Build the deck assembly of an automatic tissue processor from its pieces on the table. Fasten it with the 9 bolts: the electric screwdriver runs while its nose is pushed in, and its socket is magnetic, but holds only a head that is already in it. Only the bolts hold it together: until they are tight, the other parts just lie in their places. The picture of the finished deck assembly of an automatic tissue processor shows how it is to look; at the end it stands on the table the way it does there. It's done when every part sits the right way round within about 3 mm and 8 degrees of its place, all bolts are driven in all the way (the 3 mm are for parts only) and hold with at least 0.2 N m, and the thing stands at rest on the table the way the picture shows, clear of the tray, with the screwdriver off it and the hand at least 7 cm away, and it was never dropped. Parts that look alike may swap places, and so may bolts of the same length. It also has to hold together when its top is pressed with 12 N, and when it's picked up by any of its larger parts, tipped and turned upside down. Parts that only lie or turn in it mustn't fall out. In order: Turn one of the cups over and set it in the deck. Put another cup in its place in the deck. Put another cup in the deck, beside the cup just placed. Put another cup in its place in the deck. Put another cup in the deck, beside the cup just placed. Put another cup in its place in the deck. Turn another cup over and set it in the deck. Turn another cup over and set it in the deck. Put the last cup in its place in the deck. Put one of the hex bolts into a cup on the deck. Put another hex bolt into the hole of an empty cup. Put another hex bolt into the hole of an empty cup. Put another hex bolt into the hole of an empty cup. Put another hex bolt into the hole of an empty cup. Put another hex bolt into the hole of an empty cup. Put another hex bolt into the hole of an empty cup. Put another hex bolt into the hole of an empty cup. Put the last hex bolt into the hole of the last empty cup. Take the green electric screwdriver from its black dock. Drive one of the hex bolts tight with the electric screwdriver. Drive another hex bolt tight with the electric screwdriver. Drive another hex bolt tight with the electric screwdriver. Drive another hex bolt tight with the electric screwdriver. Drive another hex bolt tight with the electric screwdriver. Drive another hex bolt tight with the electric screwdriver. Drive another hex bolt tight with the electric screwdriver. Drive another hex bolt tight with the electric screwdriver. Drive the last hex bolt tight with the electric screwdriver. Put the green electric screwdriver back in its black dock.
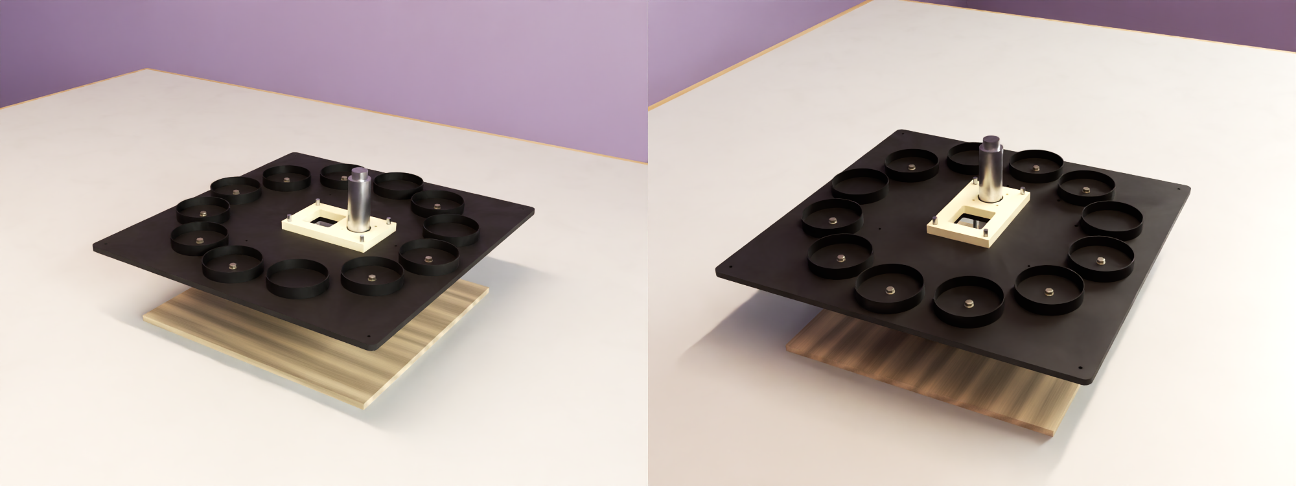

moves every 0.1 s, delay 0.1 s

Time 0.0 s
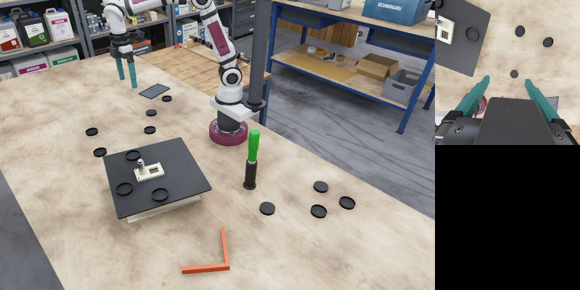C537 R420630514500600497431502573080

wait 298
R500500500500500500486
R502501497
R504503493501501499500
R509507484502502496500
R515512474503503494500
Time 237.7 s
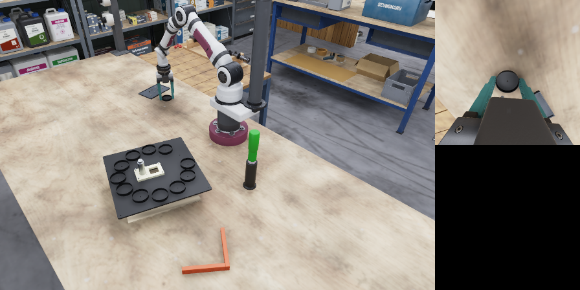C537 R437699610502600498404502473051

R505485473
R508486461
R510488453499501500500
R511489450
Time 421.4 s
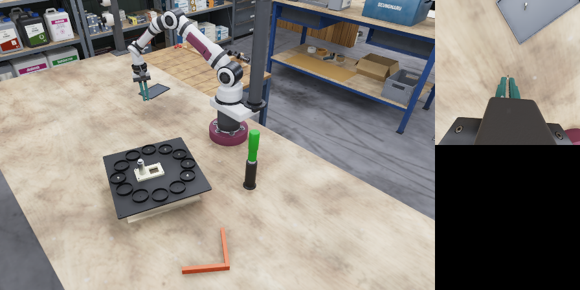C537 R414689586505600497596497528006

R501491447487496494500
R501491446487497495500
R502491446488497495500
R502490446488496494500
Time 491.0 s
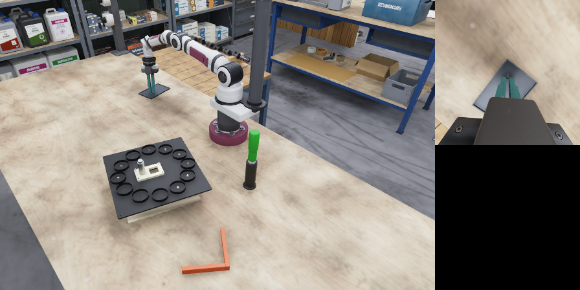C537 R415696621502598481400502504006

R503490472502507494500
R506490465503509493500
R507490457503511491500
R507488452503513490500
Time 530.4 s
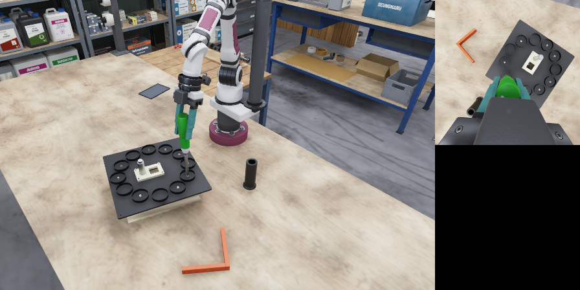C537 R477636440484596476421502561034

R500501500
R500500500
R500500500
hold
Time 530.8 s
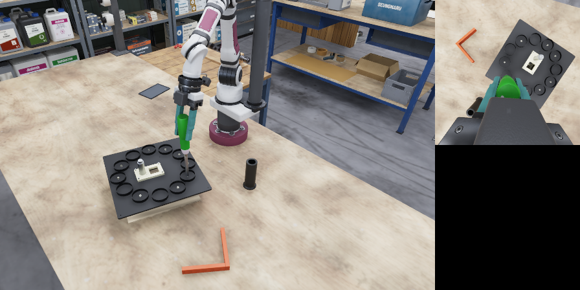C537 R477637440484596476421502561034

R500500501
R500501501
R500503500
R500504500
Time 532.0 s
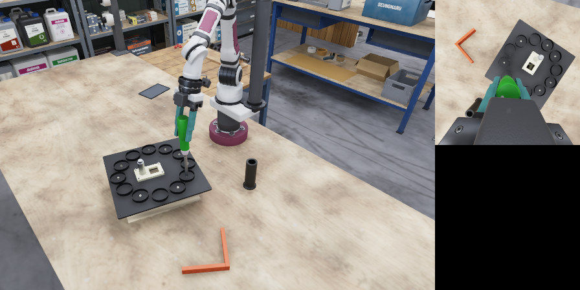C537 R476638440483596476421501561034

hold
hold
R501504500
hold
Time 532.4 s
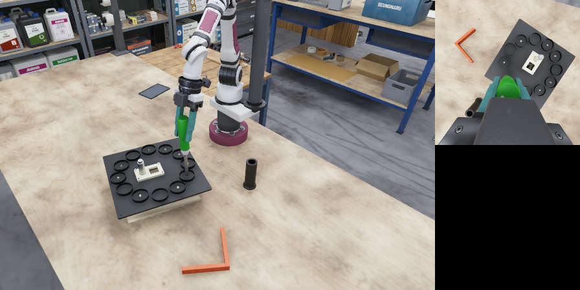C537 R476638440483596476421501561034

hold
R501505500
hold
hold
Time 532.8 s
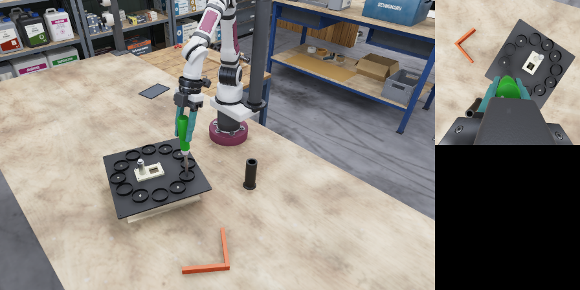C537 R477638440483596476421501561034

hold
hold
R500506500
hold
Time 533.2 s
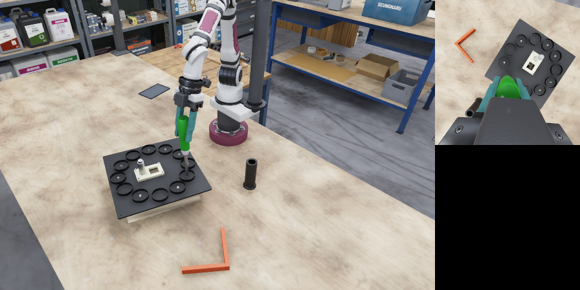C537 R477638440483596476421501561034

hold
R501506500
hold
hold
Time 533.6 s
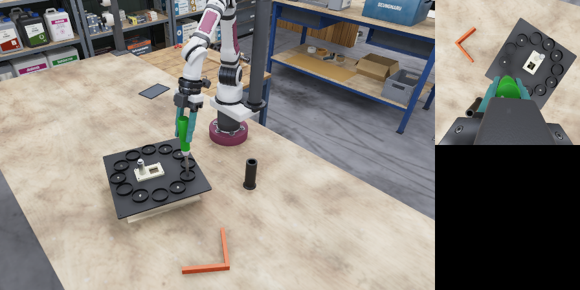C537 R477639440484596476420502560034

hold
R500504500
hold
hold
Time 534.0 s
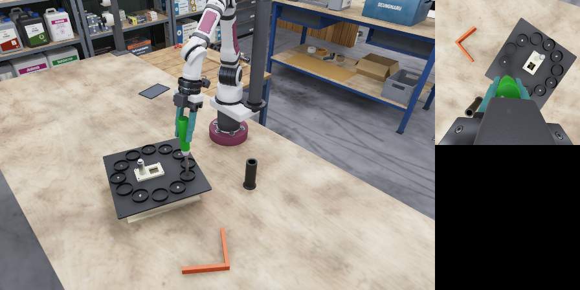C537 R477638440484596476420502560034

hold
hold
R500505500500500500500
hold
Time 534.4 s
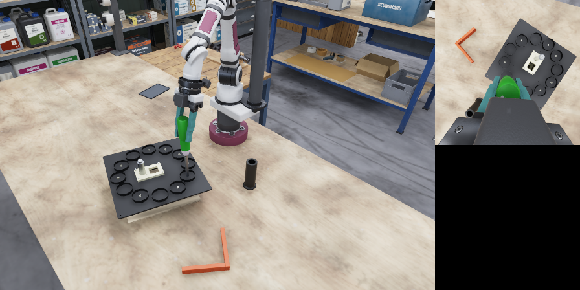C537 R477639440484596476420502561034

hold
hold
R500503500
R500502500
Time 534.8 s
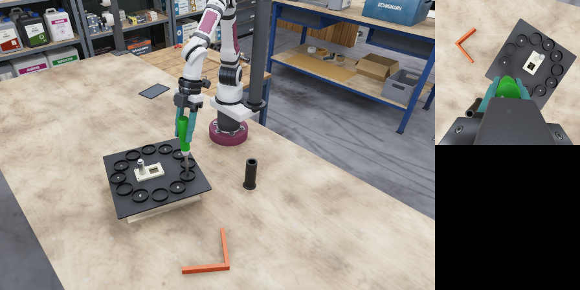C537 R477639440484596476420502561034

R500500500
R500498500
R500498500
hold
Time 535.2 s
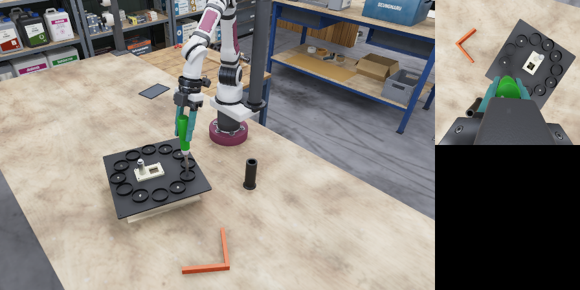C537 R477638440484596476420502561034

hold
R500501500
R500503500
R500505500
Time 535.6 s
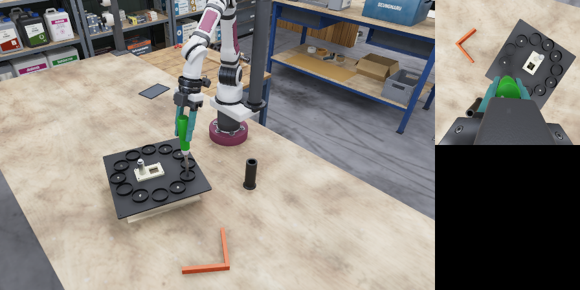C537 R477638440484596476420502561034

R500506500
hold
hold
hold
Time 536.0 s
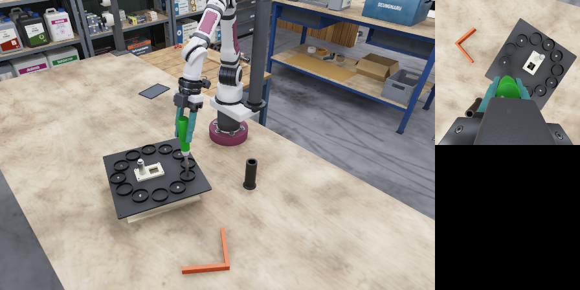C537 R477639440484596476420502561034

hold
hold
hold
hold
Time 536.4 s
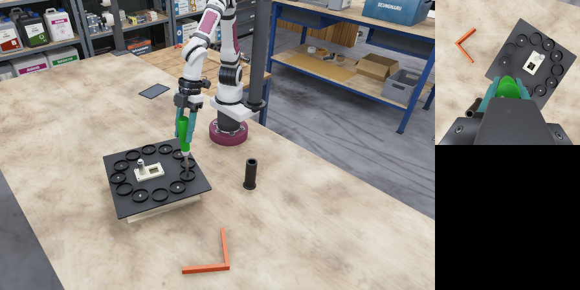C537 R477639440484596476420502561034

hold
hold
hold
hold
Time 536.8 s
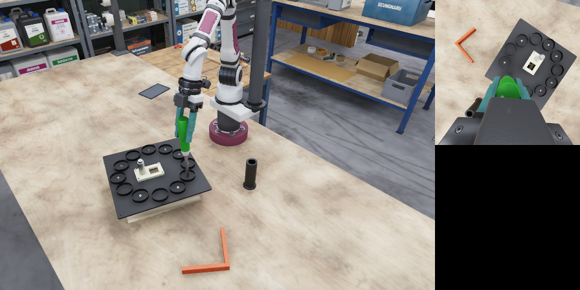C537 R477639440484596475420502560034

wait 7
R500500500500499500500
R500499500500497500500
R500499500500496500500
R500499500500497500500
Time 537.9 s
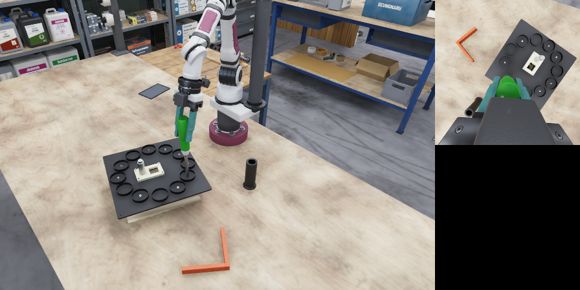C537 R477638440484596475419502559034

R500498500
R500497500
R500496500
R501495500
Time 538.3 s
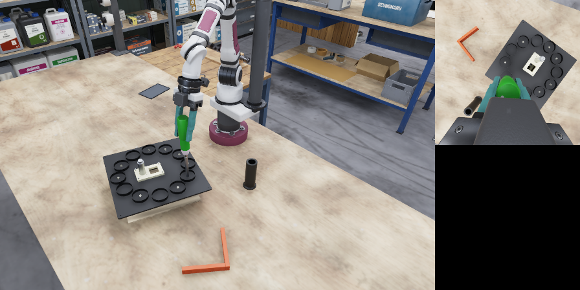C537 R477638440485596475418502557034

hold
R500497500
hold
hold
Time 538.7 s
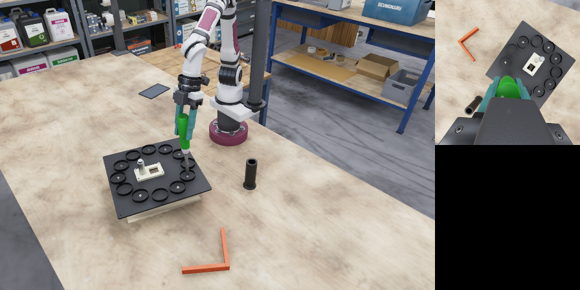C537 R477637440485596475418502557034

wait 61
R500498501
R500496500
R500492499500499500500
R498489495500497500500
R495487489500495500500
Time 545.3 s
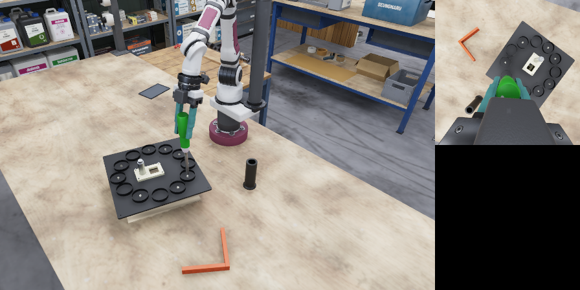C537 R477635440485596475417502556034

R492489482500491500500
R489494476500487500500
R489500475500487501500
R491507479499490501500
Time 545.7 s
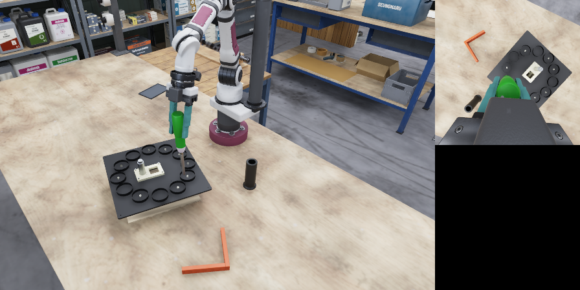C537 R474631432489596474411502545034

R494509486499493500500
R496507493499496500500
R499504498
R500502500
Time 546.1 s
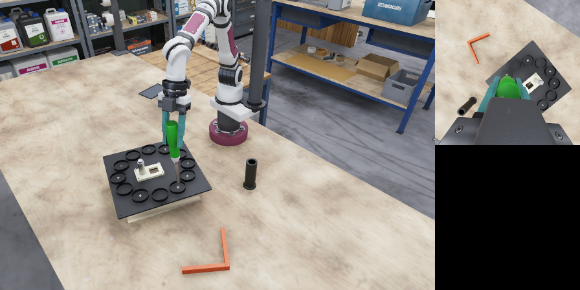C537 R471634426492596472406502534034

R500500500
hold
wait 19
R500500500
R499500499
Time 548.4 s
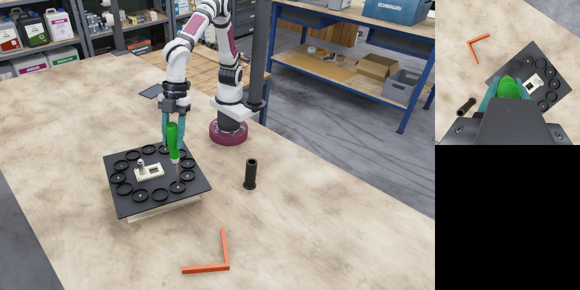C537 R471635426492596472406502534034

R499501499
R499501500
R500502501
R500502500
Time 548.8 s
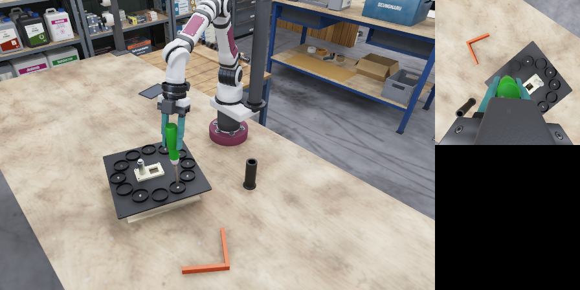C537 R470636425492596472406502534034

R500502500
R500502500
hold
hold
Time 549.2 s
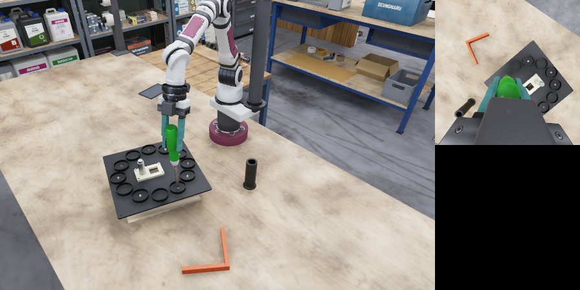C537 R470637426492596472406502534034

R499500501
R499501501
hold
R500502501
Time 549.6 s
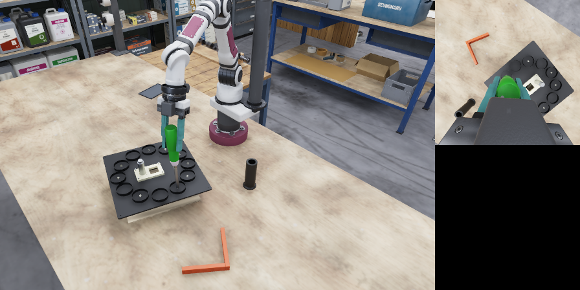C537 R470637426492596472406503534034

R500503501
R500504500
R500504500
R500504500
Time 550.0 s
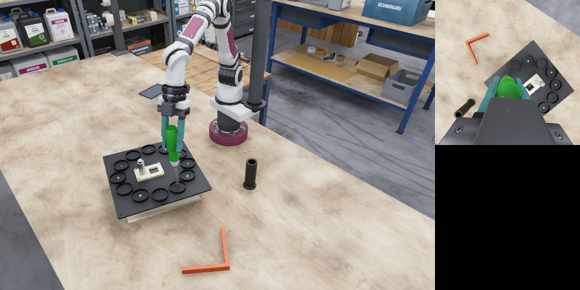C537 R470638426492596472406502534034

R500504500
R500504500
hold
hold
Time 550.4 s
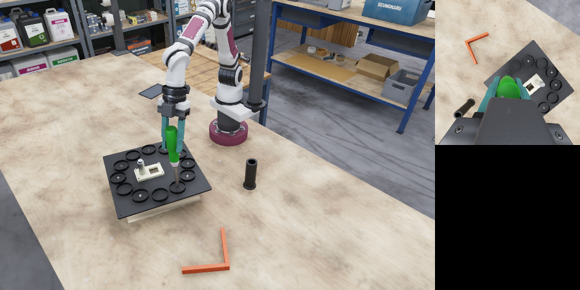C537 R470638426492596472406502534034

hold
R500504500
hold
hold
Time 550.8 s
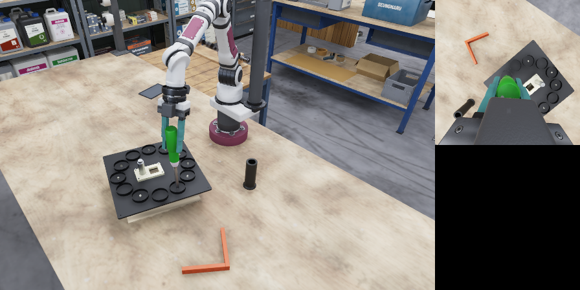C537 R470638426492596472406502534034

hold
hold
R500504500
hold
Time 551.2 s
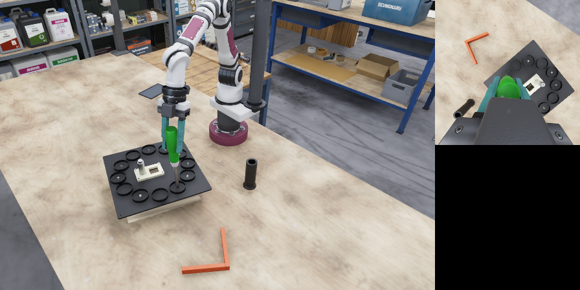C537 R470638426492596472406502534034

hold
hold
R500504500
hold
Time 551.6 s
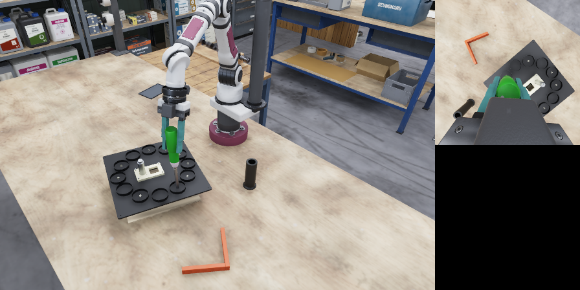C537 R470639426492596472406502534034

hold
hold
R500504500
hold
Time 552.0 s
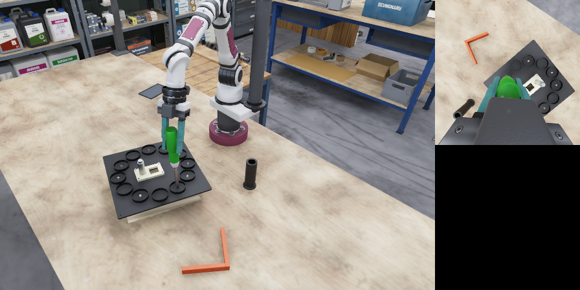C537 R470639426492596472406502534034

hold
hold
hold
hold
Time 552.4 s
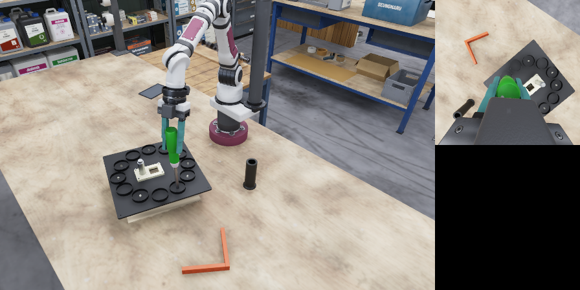C537 R470639426492596472406502534034

hold
hold
hold
hold
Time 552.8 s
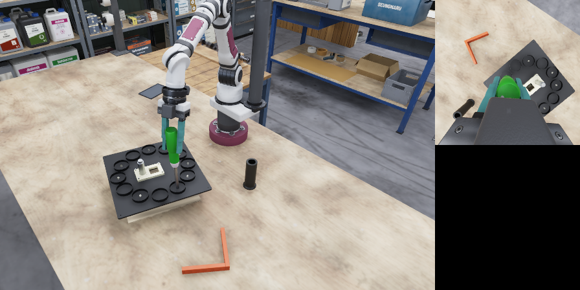C537 R470639426492596472406502534034

R500501500500499500500
R500499500500497500500
R500499500500496500500
R500499500500497500500
R500499500
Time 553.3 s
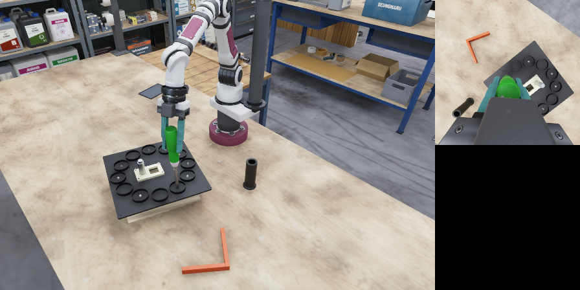C537 R470638426493596471405502531034

R500498500
R500496500
R500495500
R500496500
